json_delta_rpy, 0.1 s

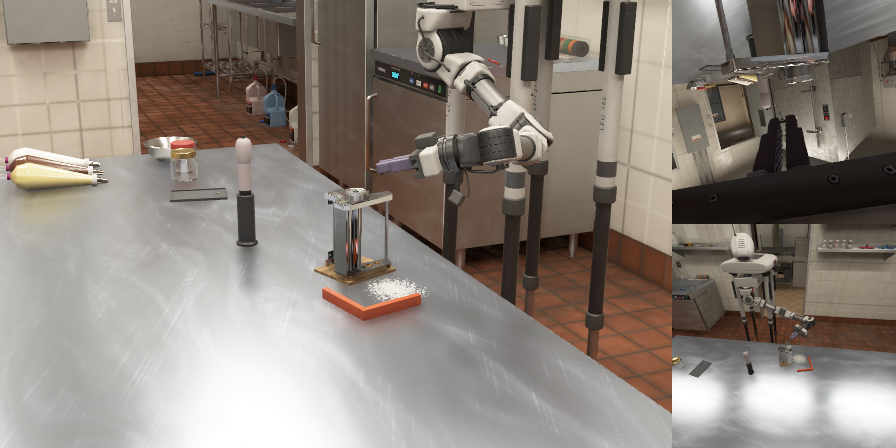R 586 437 226, 69 -67 -26, 68 73 -5, 6. Base. Camera 1280 1997 648, -34 -89 -30, -93 36 -1

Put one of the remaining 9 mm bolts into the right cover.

{"arm": {"position": {"x": -0.6, "y": 3.2, "z": -8.1}, "rotation": {"roll": 0.7, "pitch": -0.9, "yaw": 0.0}, "grip": 0.00}}
